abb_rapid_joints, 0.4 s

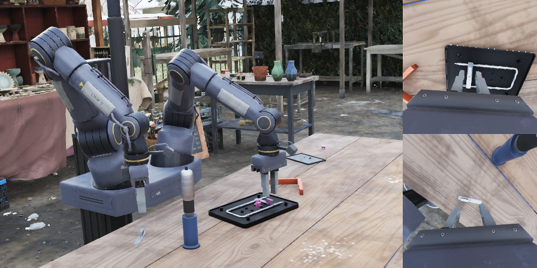R joints 62 12 50 129 -42 46 -29, 313 -306 97, 0 0 -100, 73 -68 0, 45. L joints -52 69 -60 86 43 58 155, 516 58 57, 0 0 -100, -24 -97 0, 26. Torso joints 456. Base. Camera 1277 -1310 583, -58 79 -21, 81 58 -6
T_ROB_R: MoveAbsJ [61.8,12.4,50.1,129.0,-41.6,46.3,-29.3], vmax, fine, tool0;
T_ROB_R: g_MoveTo 45.2;
T_ROB_L: MoveAbsJ [-52.2,69.2,-60.0,85.7,42.5,57.9,154.6], vmax, fine, tool0;
T_ROB_L: g_MoveTo 25.7;
Set_torso [455.8];
Set_base [0.0,0.0,0.0];

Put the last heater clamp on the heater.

T_ROB_L: MoveAbsJ [-53.1,67.7,-61.2,85.2,41.2,60.1,155.5], vmax, fine, tool0;
